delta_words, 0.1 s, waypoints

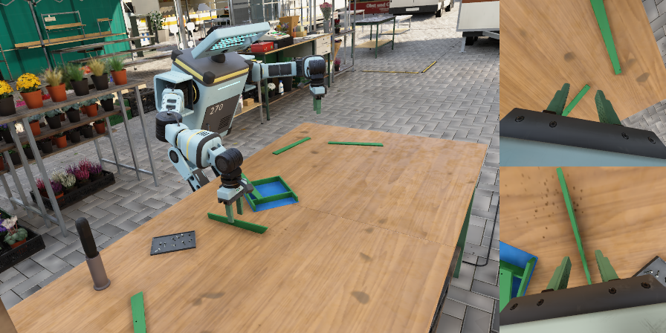R -111 676 1088, 0 100 0, -54 0 -84, 46. L 287 523 1757, -1 100 0, -8 0 100, 48. Base. Camera 1484, -4 41 91, 100 9 0

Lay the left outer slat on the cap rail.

R down 8 tipaway 0 L right 0
